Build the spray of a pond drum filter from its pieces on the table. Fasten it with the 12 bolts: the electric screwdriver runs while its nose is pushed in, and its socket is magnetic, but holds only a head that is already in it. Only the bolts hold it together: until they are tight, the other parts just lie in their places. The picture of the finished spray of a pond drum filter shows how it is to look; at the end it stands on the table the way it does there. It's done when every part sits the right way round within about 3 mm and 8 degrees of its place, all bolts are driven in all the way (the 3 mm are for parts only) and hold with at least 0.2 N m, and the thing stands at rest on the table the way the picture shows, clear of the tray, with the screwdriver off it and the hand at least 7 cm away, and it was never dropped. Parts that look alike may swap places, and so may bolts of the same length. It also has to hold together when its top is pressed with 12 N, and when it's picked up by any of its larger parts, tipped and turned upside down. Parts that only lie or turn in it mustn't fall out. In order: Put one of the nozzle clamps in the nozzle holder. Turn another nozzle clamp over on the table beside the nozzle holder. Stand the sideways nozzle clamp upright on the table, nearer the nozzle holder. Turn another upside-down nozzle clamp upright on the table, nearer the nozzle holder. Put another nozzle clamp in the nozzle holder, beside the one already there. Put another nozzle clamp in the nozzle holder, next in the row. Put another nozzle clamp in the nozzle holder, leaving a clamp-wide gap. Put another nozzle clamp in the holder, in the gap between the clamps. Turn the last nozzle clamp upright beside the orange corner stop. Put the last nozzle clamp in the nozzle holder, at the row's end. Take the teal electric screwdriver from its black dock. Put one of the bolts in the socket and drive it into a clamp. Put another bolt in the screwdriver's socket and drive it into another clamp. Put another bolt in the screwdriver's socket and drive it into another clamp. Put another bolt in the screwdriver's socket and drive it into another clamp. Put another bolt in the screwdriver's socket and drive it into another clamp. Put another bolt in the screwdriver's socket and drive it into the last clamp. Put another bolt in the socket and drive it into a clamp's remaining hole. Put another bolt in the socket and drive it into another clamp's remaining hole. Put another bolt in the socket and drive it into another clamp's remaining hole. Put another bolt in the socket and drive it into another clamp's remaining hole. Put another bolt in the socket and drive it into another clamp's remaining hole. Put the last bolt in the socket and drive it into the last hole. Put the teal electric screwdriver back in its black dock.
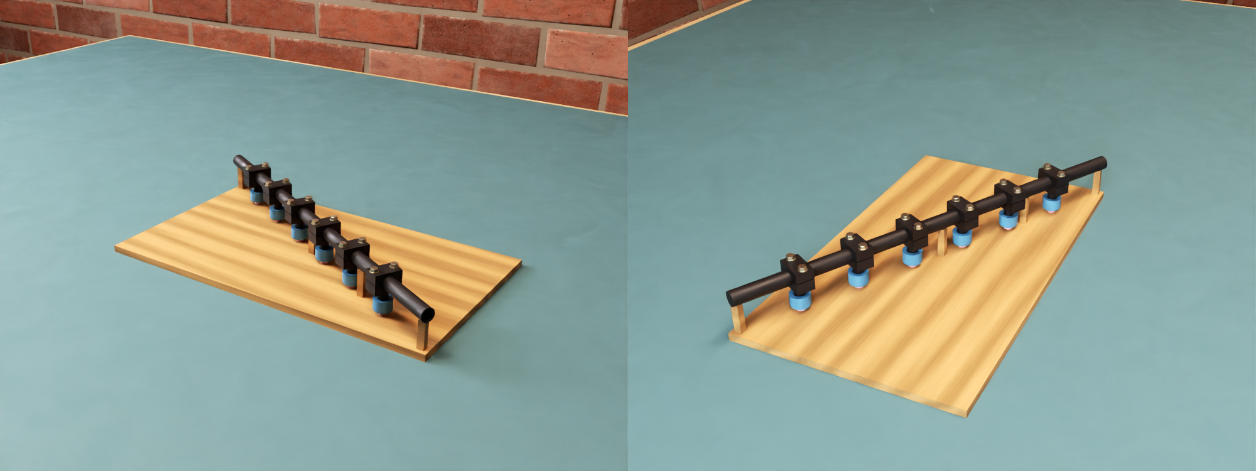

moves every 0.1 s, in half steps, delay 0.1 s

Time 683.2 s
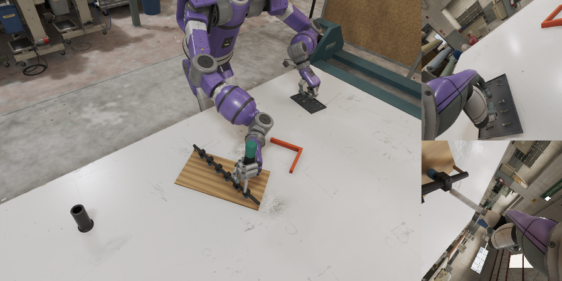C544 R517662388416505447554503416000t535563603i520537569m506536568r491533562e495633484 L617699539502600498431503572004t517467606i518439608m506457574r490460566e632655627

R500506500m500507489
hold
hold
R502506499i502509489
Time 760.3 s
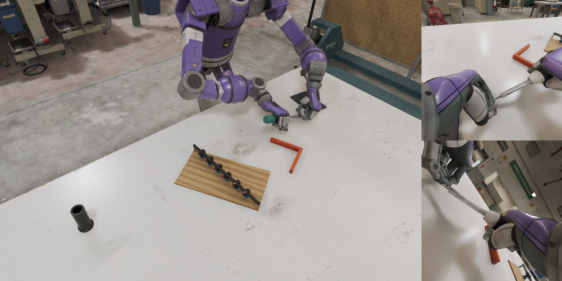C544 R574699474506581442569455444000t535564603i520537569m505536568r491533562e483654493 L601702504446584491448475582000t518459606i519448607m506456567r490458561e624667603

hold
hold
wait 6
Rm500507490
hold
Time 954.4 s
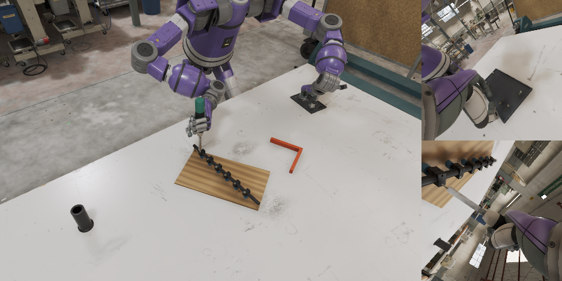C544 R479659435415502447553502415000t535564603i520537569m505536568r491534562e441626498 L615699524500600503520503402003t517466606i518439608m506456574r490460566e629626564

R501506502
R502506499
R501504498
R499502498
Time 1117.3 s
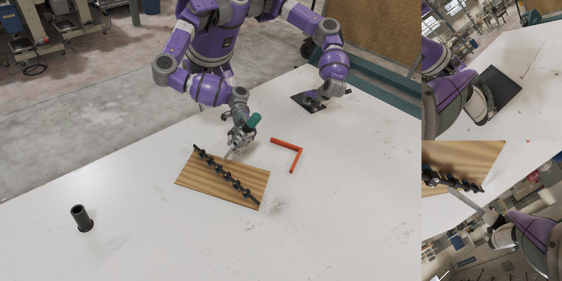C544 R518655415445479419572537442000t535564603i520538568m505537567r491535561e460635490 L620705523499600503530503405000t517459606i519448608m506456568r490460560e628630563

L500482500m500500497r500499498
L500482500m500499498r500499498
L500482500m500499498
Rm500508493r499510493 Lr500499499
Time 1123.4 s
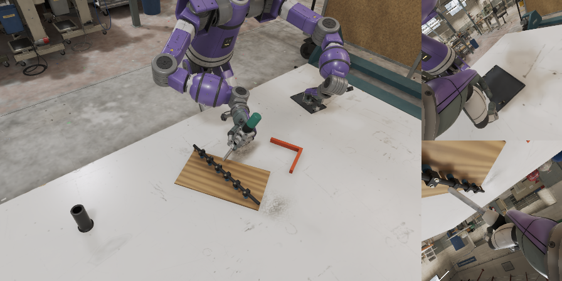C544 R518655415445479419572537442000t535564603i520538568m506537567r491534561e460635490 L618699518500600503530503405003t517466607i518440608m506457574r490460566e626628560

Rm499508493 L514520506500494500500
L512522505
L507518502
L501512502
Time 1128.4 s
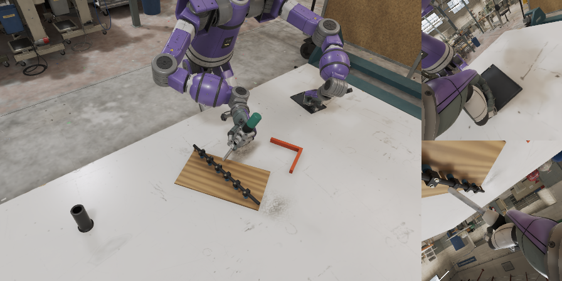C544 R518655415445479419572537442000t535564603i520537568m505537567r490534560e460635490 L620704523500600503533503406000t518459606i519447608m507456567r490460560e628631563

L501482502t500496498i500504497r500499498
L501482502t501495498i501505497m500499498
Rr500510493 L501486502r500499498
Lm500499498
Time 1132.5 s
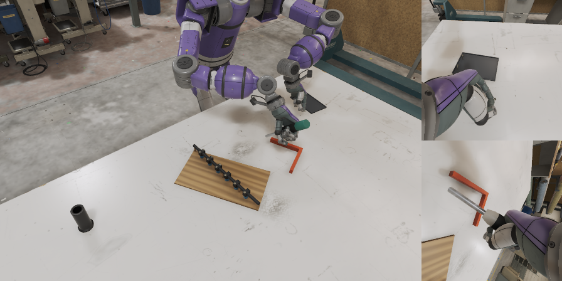C544 R569676434492560421591538519000t535564603i519538568m505537567r490534560e480634485 L602696506514580442449456426000t518459606i519447608m507455563r490457556e629621562

R552524566533482492500i501509489 L440500502484522488500
R552524568533482492500r499510493 L438500502484522488500
R552524566533482492500 L438498502486522490500
R552524566533480492500e532510503 L440500502486522490500
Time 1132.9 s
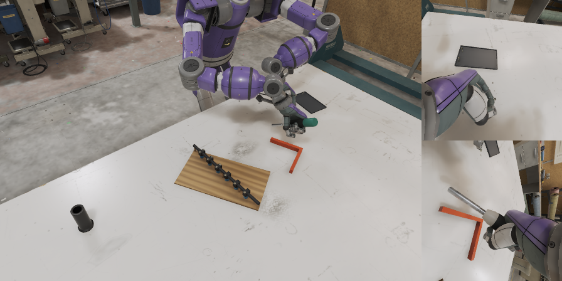C544 R581682448505577436589526539000t535564603i520538568m505537567r490535561e486636485 L589695506510572431434453441000t518459606i519447608m507455563r490457556e624623557

R551524564533482492500 L442502503484522490500
R548524563531482493500i502508489 L449504503487520491500
R543526560529484491500 L456506501489516493500
R533526553525486492500 L468510499492512494500
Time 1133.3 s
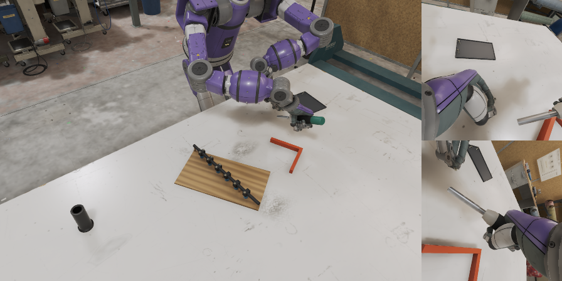C544 R592688462517589457583510554000t535564603i520538568m505537567r490535561e493639486 L577696506503564424423453457000t518459606i519447608m507455563r490457556e618626551

R520526546520490496500m501508493 L479512500494508495500
R509522537514494498500 L490512501
R500518527 L498510501
R495512518502498499500
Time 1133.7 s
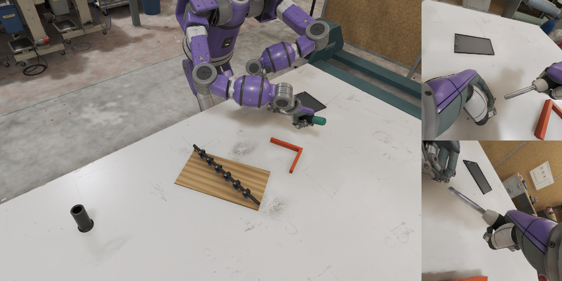C544 R596694472522593470580500560000t535564603i520538568m506537567r490535561e497644489 L573698506502562421420454462000t518459606i519447608m507455563r490457556e614628549

R495508510 L500502500
R497504503
Ri501509489m499508493 L500498500
hold
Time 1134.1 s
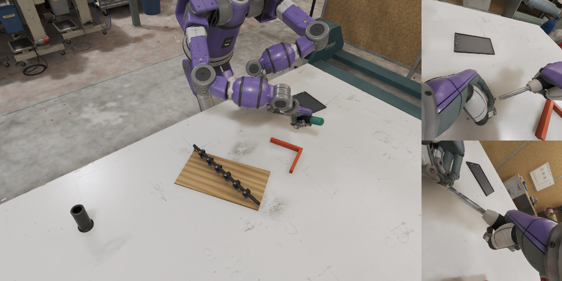C544 R595696474523593470579500561000t535564603i520538568m506537567r490535561e496646490 L573698506502562421420454462000t518459606i519447608m507455563r490457556e614629549

L500500500
hold
hold
hold
Ri501509489
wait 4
Rm501508493
hold
Rr500510492
hold
hold
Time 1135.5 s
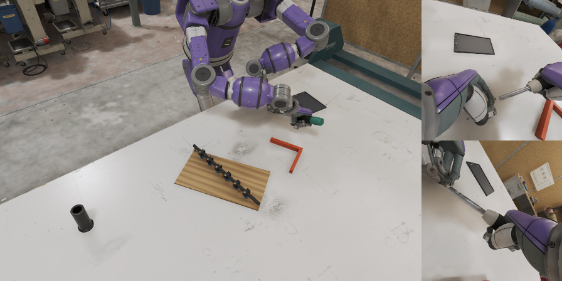C544 R595696474523593470579500561000t535564603i520538568m506537567r491535560e496646490 L573698506501562421420454462000t518459606i519447608m507455563r490457556e614628549

hold
Rm499508493r499510493
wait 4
Li502507495
hold
hold
hold
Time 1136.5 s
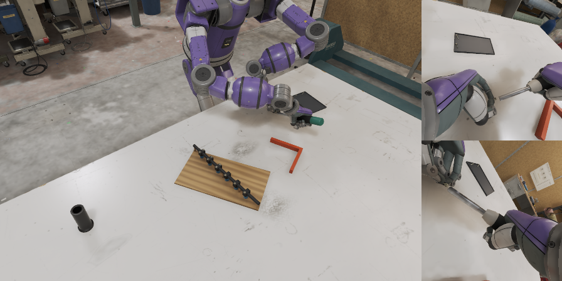C544 R595696474523593470579500561000t535564603i520538568m505537567r491535560e496646490 L573698506501562421420454462000t518459606i520447608m507455563r490457556e614628549

hold
hold
Lt501496499
Rm500508493
hold
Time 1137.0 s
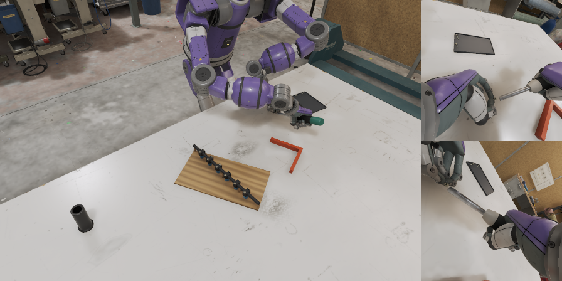C544 R595696474523593470579500561000t535564603i520538568m505537567r491535560e496646490 L573698506501562421420454462000t518459606i521447608m507455563r490457556e614628549

Lt501498499i499505497m500500501r500500501
Lm500501502r500500502
Lm500501503r500501502
Lr500501502
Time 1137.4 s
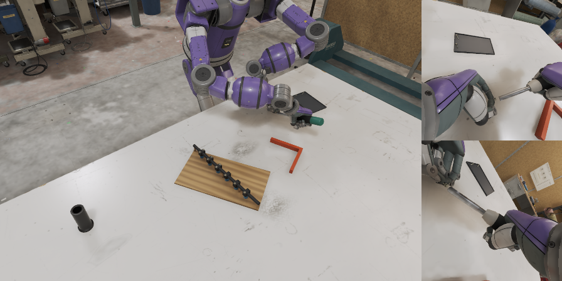C544 R595696474523593470579500561000t535564603i520538568m505537567r491535560e496646490 L573698506502562421420454462000t518459607i519447608m507456564r490457557e614628549

Li501504497
Rm501508493
hold
hold
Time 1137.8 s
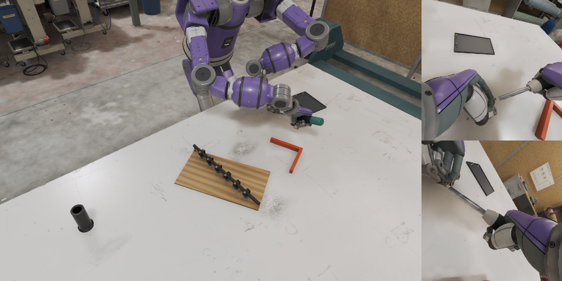C544 R595696474523593470579500561000t535564603i520538568m506537567r491535560e496646490 L573698506501562421420454462000t518459607i519447608m507456566r490458558e614628549

Rr499510493 Lm500500501
Ri500509489
Rm500508493
hold
Rm499508493
hold
hold
Ri501509489
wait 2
Ri502509489 L500498494
L501494489m500500499
L503492491r500500499
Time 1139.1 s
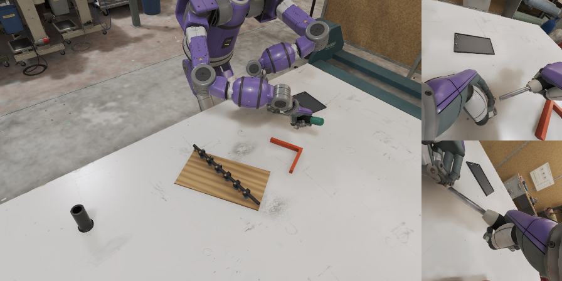C544 R595696474523593470579500561000t535564603i520538568m505537567r490535561e496646490 L573698505502562421420454462000t518459607i519447608m507456566r490458558e614628549

L505494494
R501498502 Lt500498499
L501498498
Rm501508493
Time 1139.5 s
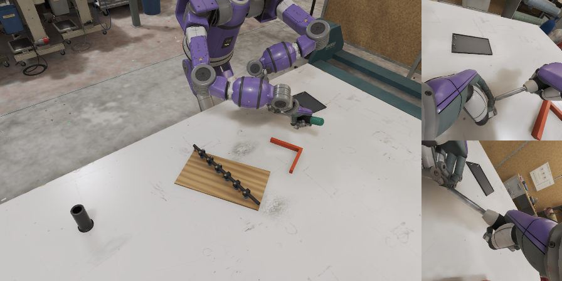C544 R595696474523593470579500561000t535564603i520538568m505537567r490535561e496646490 L573697504501562421420454462000t518459606i519447608m507456566r490458558e614627549

Lr500500501
hold
L499500498502500501500
Li501503497
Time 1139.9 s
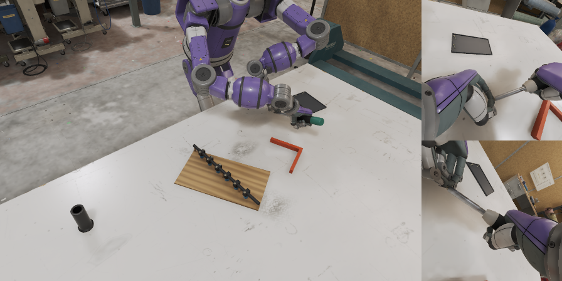C544 R595696474522593470579500561000t535564603i520538568m506537567r490535561e496646490 L574697504501562421420454462000t518459606i519447608m507456566r490458558e614627549

L502500499505502503500
Rm500508493 L502498499510506505500
L502496499515508508500m500500501
Ri501509490r499509492 L500498500517510507500
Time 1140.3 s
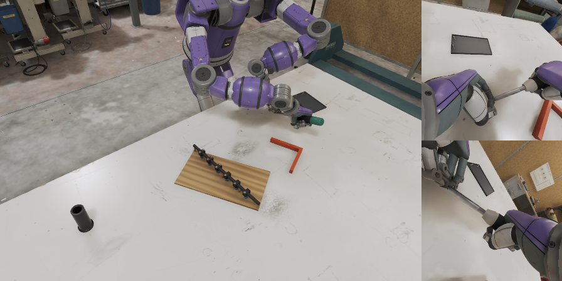C544 R595696474522593470579500561000t535564603i520538568m506537567r490535561e496646490 L574697504499565424420454461000t518459606i520446608m507456566r490458558e615626549

Rm499508493 L501498502514508506500
L498498501509504503500
hold
L498500501
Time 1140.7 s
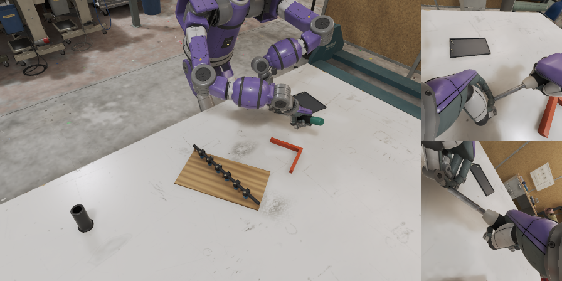C544 R595696474522593470579500561000t535564603i520538568m505537567r490534560e496646490 L574697504492572431420454461000t518459606i520446608m507456566r490458558e617623551

hold
hold
L500500500
L502500499
L504498499
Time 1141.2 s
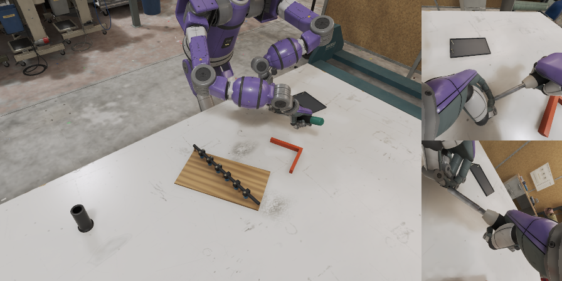C544 R595696474523593470579500561000t535564603i520538568m505537567r490535560e496646490 L573697504492572431420454461000t518459606i520446608m507456566r490458558e617623551

Rm500508493 L502498499
hold
hold
hold
hold
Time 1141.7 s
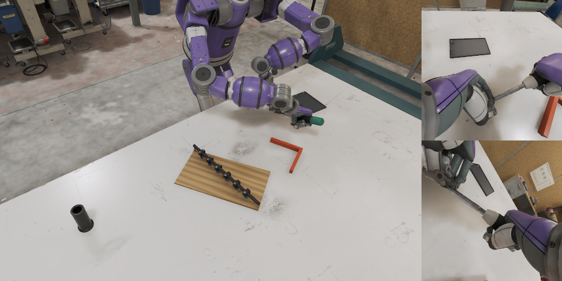C544 R595696474522593470579500561000t535564603i520538568m505537567r490534560e496646490 L574697504492572431420454461000t518459606i520446608m507456566r490458558e618623551

Ri500509489
hold
Rm501508493 L501498498503500503500t501495498i501506496m500500499
L503494495508502506500t501494497i501508495m500499498r500499499
Ri501509489 L505492494508502506500r500499498
L505492494m500499498
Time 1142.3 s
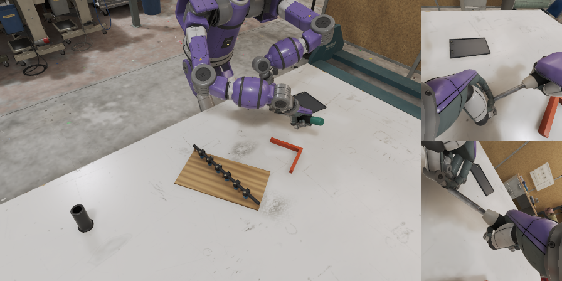C544 R595696474522593470579500561000t535564603i519538568m506537567r490534560e496646490 L574697504490574433421454460000t518459606i519446608m507456565r490458558e618623551

L504492493
Rm500508493r500510493 L505492490r500500499
L505492490m500500499
Ri502509489 L506494492
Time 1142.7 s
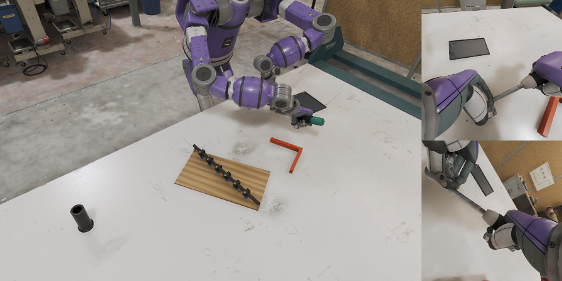C544 R596695473522593471580500561000t535564603i520538568m506537567r490535561e497645490 L574696503489575435421453459000t517459606i519446608m507455564r490457556e619621552

L506494494t502495498
L506494494499500498500
hold
hold
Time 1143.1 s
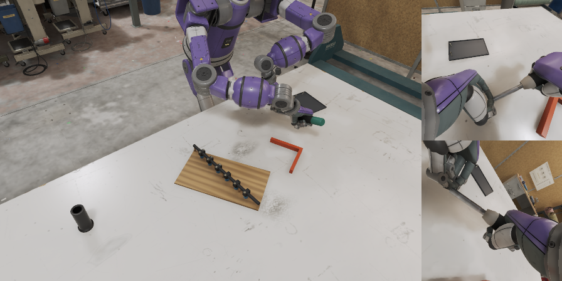C544 R596695473522593471580500561000t535564603i520538568m506537567r491535561e497645489 L575695503489575435421453460000t517458606i519446608m507455563r490457556e619621552

hold
Rm499508493 L503498495t502496498i502507495
L499500498t502497499i501506496
L499504502t502498499
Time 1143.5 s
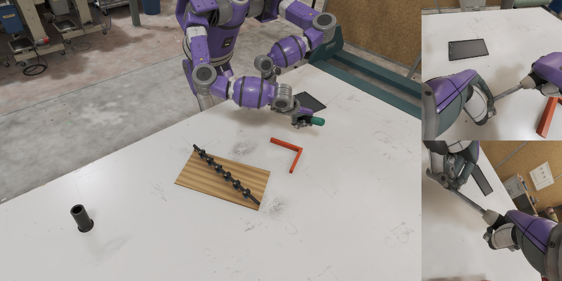C544 R596695473522593471580500560000t535564603i520538568m505537567r491535561e497645489 L575695503489575435421454460000t517458606i519446608m507455563r490457556e619621552

Rr499509492 L497506505t501498500i500505497
L495508506m500501501r500500501
Rm500508493 L495506506t501499500m500501502r500500502
L494506508i501504497m500501503r500501502
